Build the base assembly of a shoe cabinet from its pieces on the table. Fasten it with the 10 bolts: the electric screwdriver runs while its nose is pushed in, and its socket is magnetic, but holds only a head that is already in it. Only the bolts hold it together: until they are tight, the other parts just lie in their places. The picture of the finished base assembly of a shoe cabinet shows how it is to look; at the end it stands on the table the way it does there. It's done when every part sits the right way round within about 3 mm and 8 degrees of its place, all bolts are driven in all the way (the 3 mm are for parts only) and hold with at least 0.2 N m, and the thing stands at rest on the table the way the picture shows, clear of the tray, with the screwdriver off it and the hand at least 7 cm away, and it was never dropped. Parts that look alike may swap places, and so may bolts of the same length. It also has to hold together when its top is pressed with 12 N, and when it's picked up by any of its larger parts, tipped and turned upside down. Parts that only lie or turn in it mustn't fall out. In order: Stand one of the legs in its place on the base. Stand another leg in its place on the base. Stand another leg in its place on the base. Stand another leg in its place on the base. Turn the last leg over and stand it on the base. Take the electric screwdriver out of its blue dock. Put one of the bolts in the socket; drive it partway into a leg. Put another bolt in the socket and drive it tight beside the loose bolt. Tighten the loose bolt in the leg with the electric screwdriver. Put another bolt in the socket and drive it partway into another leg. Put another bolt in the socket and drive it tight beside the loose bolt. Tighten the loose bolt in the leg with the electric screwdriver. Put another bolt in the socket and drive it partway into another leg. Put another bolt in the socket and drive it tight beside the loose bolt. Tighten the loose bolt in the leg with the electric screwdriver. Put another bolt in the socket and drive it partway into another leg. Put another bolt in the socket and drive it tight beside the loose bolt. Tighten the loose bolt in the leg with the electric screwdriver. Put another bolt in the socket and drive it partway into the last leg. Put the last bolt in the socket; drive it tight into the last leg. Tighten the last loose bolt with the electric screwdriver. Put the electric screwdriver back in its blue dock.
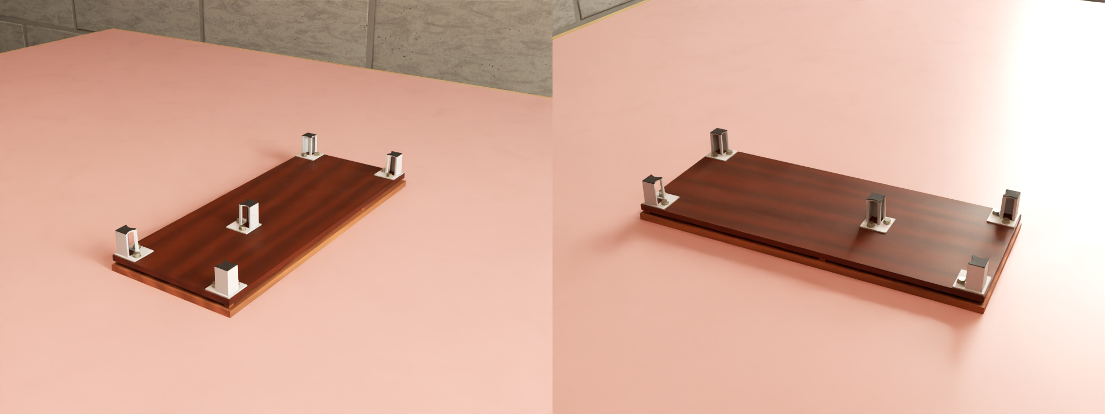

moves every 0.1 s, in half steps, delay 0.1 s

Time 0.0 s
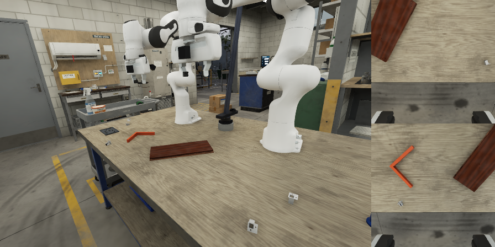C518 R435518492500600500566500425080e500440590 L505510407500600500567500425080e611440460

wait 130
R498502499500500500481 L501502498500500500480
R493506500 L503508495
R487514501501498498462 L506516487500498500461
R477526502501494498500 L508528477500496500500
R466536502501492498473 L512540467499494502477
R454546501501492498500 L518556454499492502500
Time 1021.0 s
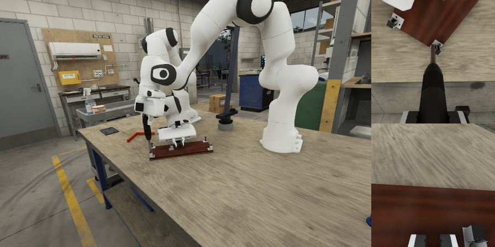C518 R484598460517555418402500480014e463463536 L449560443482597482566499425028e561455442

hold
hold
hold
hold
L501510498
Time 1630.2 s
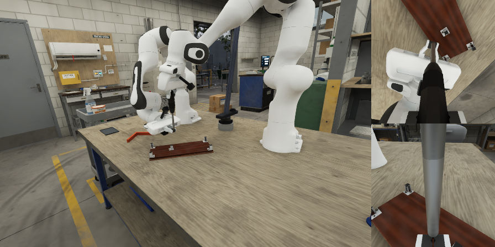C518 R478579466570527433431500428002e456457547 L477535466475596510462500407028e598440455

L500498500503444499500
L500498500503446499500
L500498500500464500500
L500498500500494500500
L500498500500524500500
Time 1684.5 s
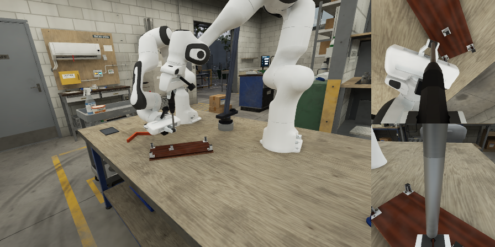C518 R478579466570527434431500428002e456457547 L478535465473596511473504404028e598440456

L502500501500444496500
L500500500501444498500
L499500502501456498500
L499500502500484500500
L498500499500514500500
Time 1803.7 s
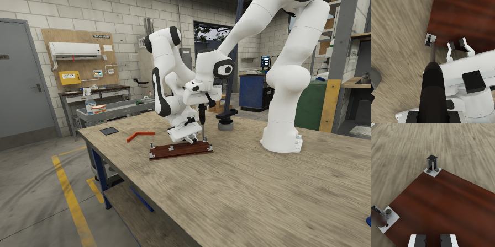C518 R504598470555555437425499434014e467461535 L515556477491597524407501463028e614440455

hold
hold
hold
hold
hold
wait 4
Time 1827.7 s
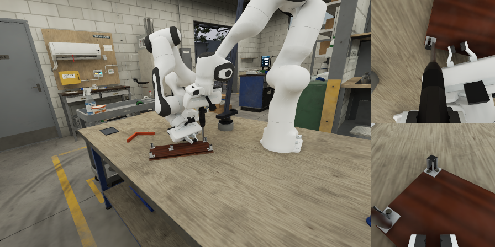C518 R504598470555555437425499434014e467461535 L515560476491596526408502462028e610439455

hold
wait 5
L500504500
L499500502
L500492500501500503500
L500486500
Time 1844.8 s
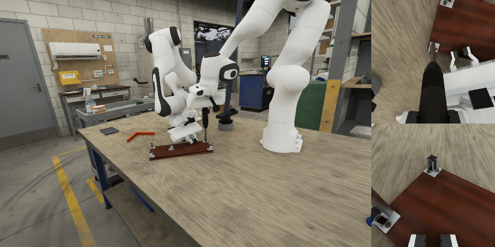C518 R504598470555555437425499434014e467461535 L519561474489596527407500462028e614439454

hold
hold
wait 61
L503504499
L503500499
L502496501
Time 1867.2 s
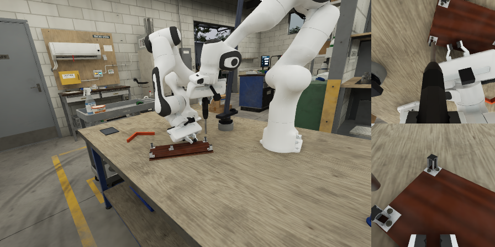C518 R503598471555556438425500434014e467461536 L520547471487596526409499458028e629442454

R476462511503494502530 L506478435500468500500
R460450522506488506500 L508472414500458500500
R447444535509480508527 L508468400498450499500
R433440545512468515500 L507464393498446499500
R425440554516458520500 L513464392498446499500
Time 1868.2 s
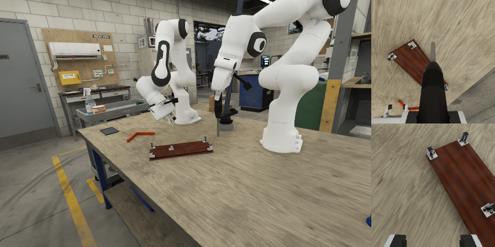C518 R471570494555582485475499403055e483441571 L530533422473596509469501405028e644451472

R421442563505448532500 L555484400498458499500
R421444559503446533500 L555484400498458499500
R423446557500446533500 L555484400498458499500
R420446558497448534500 L559486405498458499500
R417446558495448533500 L567486412498456499500
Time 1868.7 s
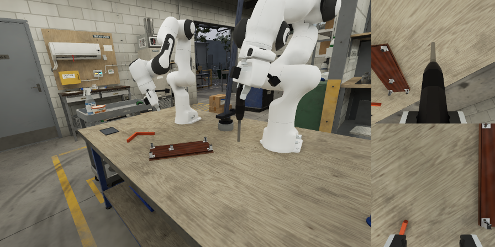C518 R453557508533594505519498402055e492439583 L543529398471596500503501400028e641451479

R421448559492448531500 L574486422498452499500
R425448556489450528500 L584486428499450497500
R433452552488458526500 L592488436499448497500
R445460545489464521500 L597490442498448499500
R460472532492474516500 L599494443498446499500
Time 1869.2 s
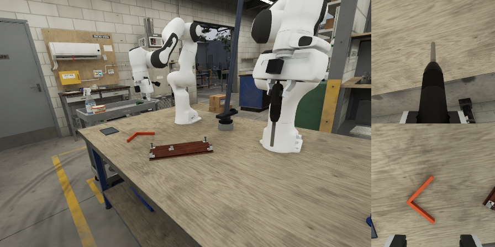C518 R434544522506600503558499418055e505442597 L565526379475596488546501411028e634452487

R475482520496484509500 L600496441499446497500
R486490510500492504500 L596498433499446497500
L590500427499444497500
L581504419499444497500
L574508415501444498500
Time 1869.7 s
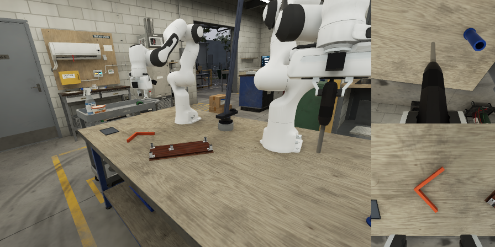C518 R429540526500600500567500425055e509443602 L590526363484596478583501444028e622449488

L570508410500444500500
L568508410498446499500
L557514423498452499500
L547524438499460497500
L535528456498472499500
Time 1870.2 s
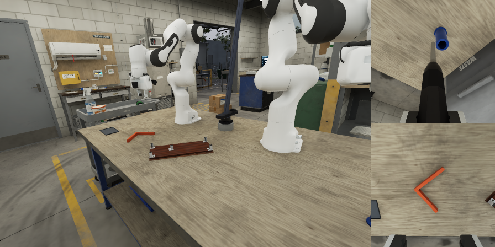C518 R429540525500600500566500425055e509443602 L608530340497596474600501491028e611440464

L523526472498482499500
L510520485
L502514494
L500506500
hold
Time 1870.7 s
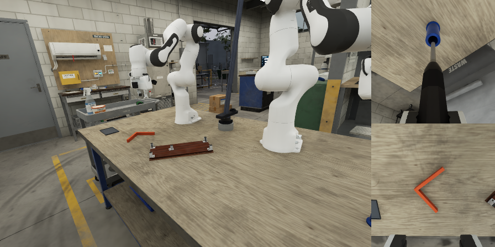C518 R429540525500600500566500425055e509443602 L611535336499596473600500498028e610439457

L500500500
hold
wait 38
L499502502
L497508501
L497518501
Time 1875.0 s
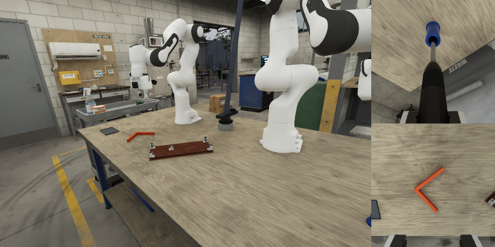C518 R429540525500600500566500425055e509443602 L611535336499596473600500498028e610439457

L499528502
L499538502
L499548502
L497554501
L497558501
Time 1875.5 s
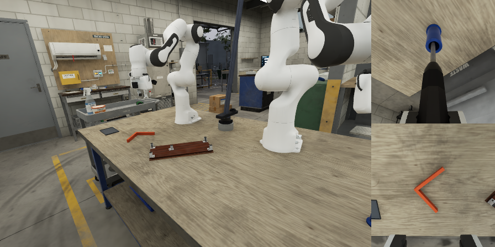C518 R429540525500600500566500425055e509443602 L611545337499596473600500498028e609439450

L500556500
L502550501
L502542501
L502532501
L502522501
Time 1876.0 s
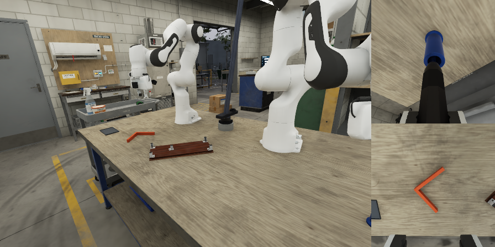C518 R429540525500600500566500425055e509443602 L611559337499596473600500498028e608440439

L500514500
L499510502
L499508502
hold
L499504502
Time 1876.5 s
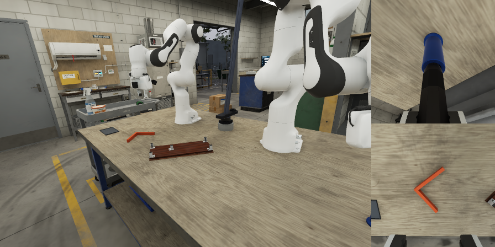C518 R429540525500600500566500425055e509443602 L611562337500596472600499498028e608441437

L499504502
hold
hold
hold
hold
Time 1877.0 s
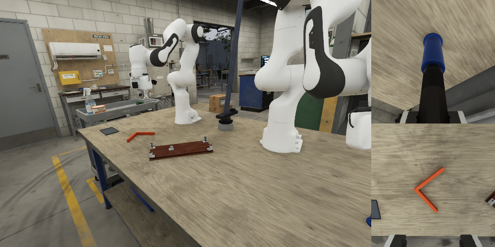C518 R429540525500600500566500425055e509443602 L611562336500596472600500498028e608441436

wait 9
L499502502502500501528
hold
hold
hold
hold
L500500500
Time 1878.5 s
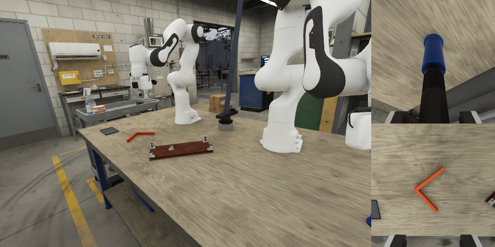C518 R429540525500600500566500425055e509443602 L611563337500596473600500498056e608441436

L500498500
L499490502
L501480503
L500466507
L499454513502502501503
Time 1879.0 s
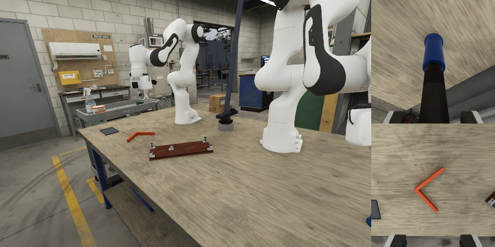C518 R429540525500600501566500425055e509443602 L611560337499596473600500499056e608441438

L492446519503508499500
L485448531506516499500
L475452546510528499496e503498576
L466460556514538500500
L458470565517548496500
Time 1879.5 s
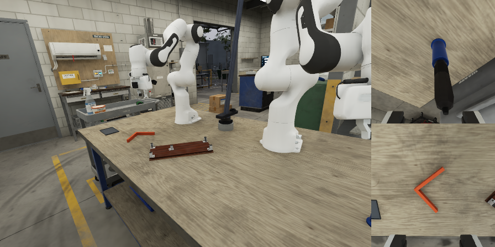C518 R429540525500600501566500425055e509443602 L606546347495598479598500479056e610439459

L452478574519554493500
L450480577520558491500
L451482576518556490500
L458486565515548491500
L466490552513538492500
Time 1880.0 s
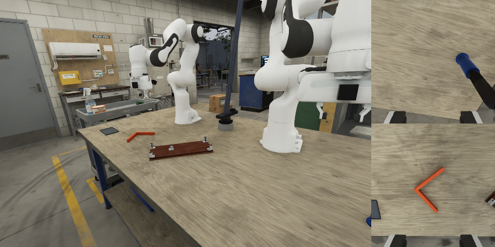C518 R429540525500600501566500425055e509443602 L593541366497600495577499436055e615443475

L476494537509528494500
L485494523507518497500
L492496509504508498500
hold
hold
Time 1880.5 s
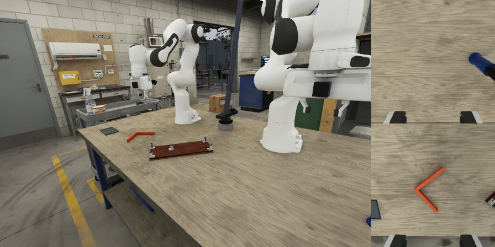C518 R429540525500600501566500425055e509443602 L590540371501600500567499425055e617444479

hold
hold
hold
hold
hold
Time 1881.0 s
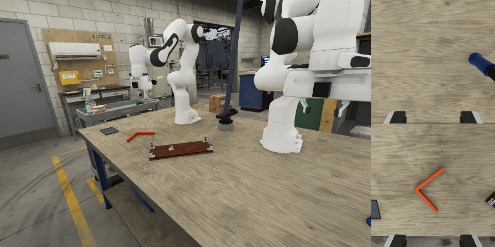C518 R429540525500600500566500425055e509443602 L590540371501600500567500426055e616444478

hold
hold
hold
hold
hold
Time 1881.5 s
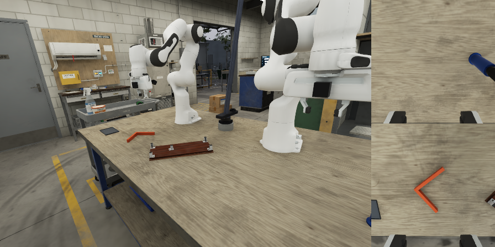C518 R429540525500600500566500425055e509443602 L590540371501600500567500426055e616444478

done
